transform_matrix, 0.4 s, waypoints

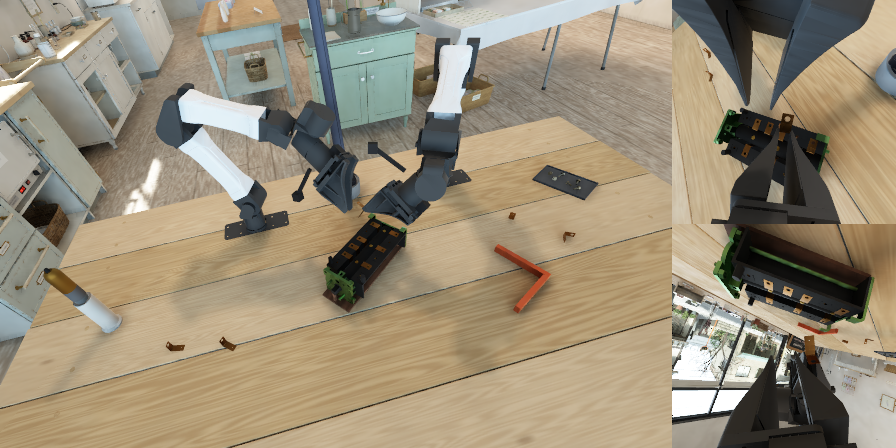R 261 -51 171, 72 49 -49, -69 55 -47, 26. L 264 3 157, -13 -66 -74, -69 59 -41, 13. Camera 820 -148 682, -70 9 -70, 23 97 -11
right matrix: -0.045 -0.692 0.721 0.261 -0.679 0.550 0.486 -0.051 -0.733 -0.468 -0.494 0.171; gripper: 0.026
left matrix: -0.710 -0.691 -0.132 0.264 -0.454 0.594 -0.664 0.003 0.537 -0.412 -0.736 0.157; gripper: 0.013

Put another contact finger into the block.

right matrix: -0.274 -0.757 0.593 0.370 -0.871 0.457 0.180 -0.154 -0.407 -0.467 -0.785 0.138; gripper: 0.023
left matrix: -0.715 -0.683 -0.147 0.272 -0.560 0.686 -0.465 0.001 0.418 -0.250 -0.873 0.141; gripper: 0.012
